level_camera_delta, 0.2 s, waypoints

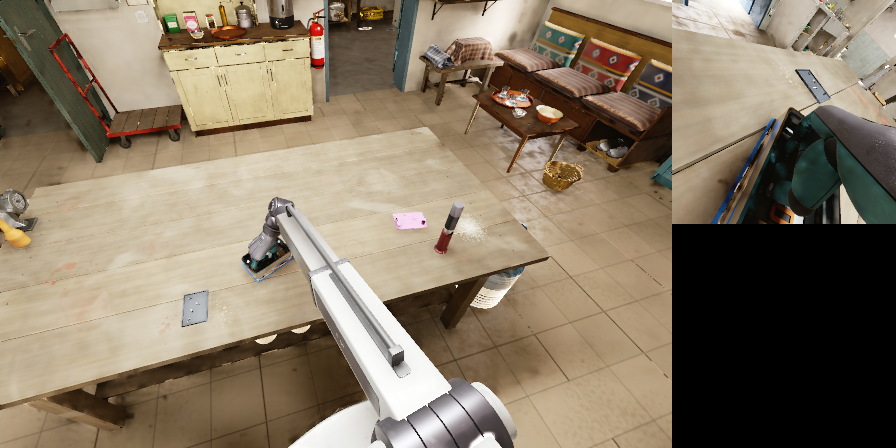R -251 895 630, 1 100 1, -75 1 -66, 1, tips 18 32 104, 19 62 104, 6 34 84, -9 31 77, -18 32 69. Base. Camera 904, 0 73 68, 100 0 0

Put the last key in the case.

R500500500500500500503t500500501i499504502m500502503r500500500l500500501 B500500500
